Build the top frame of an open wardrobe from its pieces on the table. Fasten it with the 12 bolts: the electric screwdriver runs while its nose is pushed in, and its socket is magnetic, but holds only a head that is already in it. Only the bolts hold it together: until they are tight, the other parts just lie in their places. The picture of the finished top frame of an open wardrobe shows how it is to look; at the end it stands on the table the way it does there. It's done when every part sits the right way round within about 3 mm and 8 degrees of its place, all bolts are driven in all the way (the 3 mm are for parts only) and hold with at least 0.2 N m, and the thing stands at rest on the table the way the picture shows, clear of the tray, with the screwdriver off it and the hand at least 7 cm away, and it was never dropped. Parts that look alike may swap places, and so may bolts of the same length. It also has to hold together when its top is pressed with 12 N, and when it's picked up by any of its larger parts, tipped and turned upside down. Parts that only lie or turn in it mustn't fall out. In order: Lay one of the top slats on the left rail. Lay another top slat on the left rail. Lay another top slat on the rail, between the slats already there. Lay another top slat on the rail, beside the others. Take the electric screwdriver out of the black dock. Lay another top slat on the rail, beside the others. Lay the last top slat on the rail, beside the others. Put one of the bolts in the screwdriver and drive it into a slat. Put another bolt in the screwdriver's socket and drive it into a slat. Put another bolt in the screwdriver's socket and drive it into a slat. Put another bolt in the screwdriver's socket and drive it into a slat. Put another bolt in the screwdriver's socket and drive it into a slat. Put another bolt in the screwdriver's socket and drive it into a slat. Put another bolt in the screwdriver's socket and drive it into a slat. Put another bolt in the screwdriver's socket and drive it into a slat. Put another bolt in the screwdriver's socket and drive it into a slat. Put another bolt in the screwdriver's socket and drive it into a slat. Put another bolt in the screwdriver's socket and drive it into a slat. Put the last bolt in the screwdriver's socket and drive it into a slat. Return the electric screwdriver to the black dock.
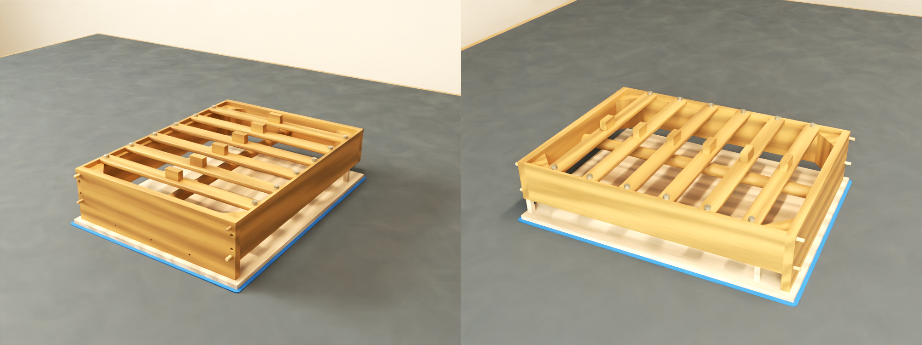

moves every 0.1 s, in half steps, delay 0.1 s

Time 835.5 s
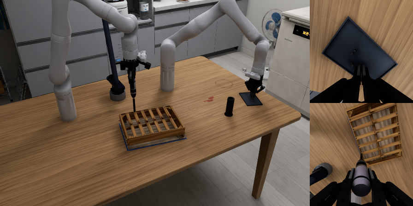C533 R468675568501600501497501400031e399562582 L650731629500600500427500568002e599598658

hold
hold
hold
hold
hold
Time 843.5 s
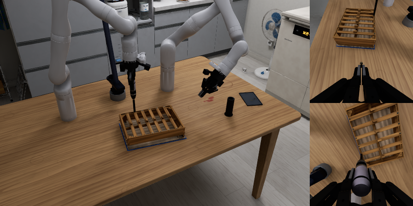C533 R468677568502600501497501400031e399562582 L560700581436572475463500593002e592590658

hold
hold
hold
hold
hold
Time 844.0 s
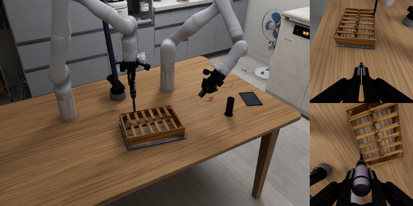C533 R468677568502600501497501400031e399562582 L560700581436572475463500593002e592590658

R496500500
R496486500
R506468501
R521448503502500501500
R548442504502500497500
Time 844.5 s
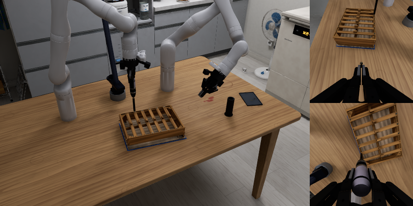C533 R470671568501600502497502400031e398562582 L560700581436572475463500593002e592590658

R567450503502500492500
R579458503505500487500
R578466500508500482500
R570474498511500476500
R566476496511500472500
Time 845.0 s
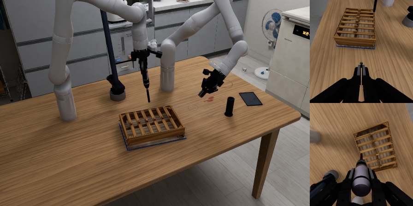C533 R488661569514599507498507400031e403564580 L560700581436572475463500593002e592590658

R563480494510500469500
R560482495511500467500
R560486495513500468500
R563488494513502468500
R570488498511502472500
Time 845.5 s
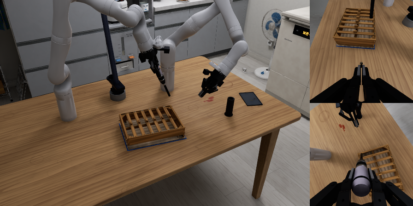C533 R505657567540590517501518402031e402563576 L560700581436572475463500593002e592590658

R575490501508500477500
R579488503507500483500e539514492
R578490504505500487500
R565494506503500490500
R548500508
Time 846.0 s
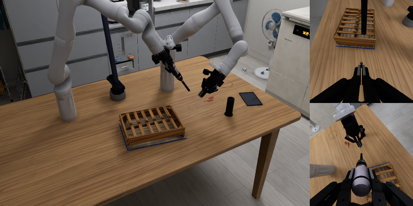C533 R524655568551583522504523403031e412567574 L560700581436572475463500593002e592590658

R531504506
R516506504
R505506503
hold
hold
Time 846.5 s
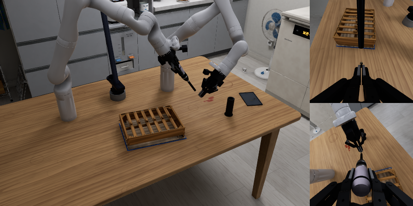C533 R529657569552582522504523403031e415569574 L560700581436572475463500593002e592590658

R500496500501500498500
hold
hold
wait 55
R503502499
R508512502
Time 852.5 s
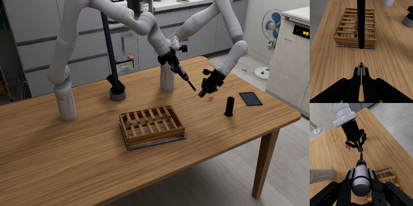C533 R529657569553582522504524403031e415568573 L560700581436572475463500593002e592590658

R513522505
R517526507
R515524506
R511518504
R507508504
